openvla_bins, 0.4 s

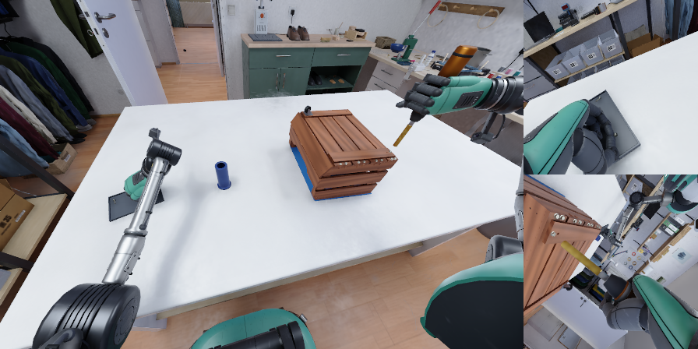R 355 -206 442, -49 -58 65, -86 44 -25, 0, tips 34 64 102, 20 39 66, 6 38 66, -9 34 62, -22 32 59. L -372 60 582, -13 50 85, 90 -29 31, 0, tips 18 -40 106, 19 -52 108, 6 -44 69, -10 -41 61, -21 -39 55. Base. Head -14 37. Camera 1244, 4 -67 -74

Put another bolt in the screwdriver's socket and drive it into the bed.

128 128 128 128 128 128 0 128 128 128 128 128 128 128 128 128 128 128 128 128 128 128 128 128 128 128 128 128 0 128 128 128 128 128 128 128 127 125 128 128 127 128 127 127 128 128 128 128 128
